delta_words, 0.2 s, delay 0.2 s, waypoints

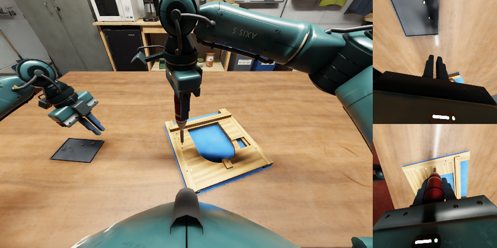R -13 235 297, -1 100 0, -34 0 94, 34. L -300 342 326, 30 95 0, 35 -11 93, 8. Base. Head 0 44. Camera 427, 0 69 72, 100 0 0

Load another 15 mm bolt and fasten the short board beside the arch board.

R tipleft 1 close 34 L left 80 down 20 away 10 tipaway 2 cw 8 tipleft 13 open 1 B500500500 E501500
